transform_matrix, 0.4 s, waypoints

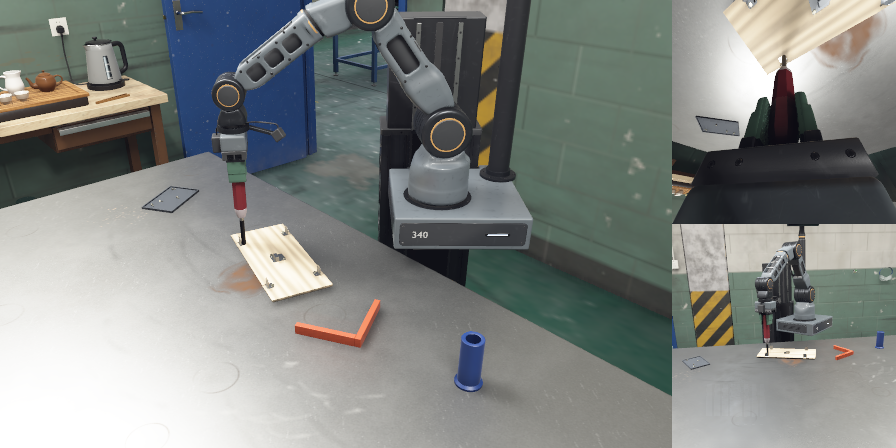R 107 -458 955, 0 0 -100, 99 14 0, 28. Base. Camera 1337 -185 1477, -88 -4 -47, -3 100 -2
matrix: -0.138 0.990 0.002 0.107 0.990 0.138 -0.003 -0.458 -0.003 0.002 -1.000 0.955; gripper: 0.028
base: 0.000 0.000 0.000

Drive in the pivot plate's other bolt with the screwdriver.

matrix: -0.137 0.991 -0.006 0.105 0.991 0.137 0.005 -0.457 0.006 -0.005 -1.000 0.954; gripper: 0.000
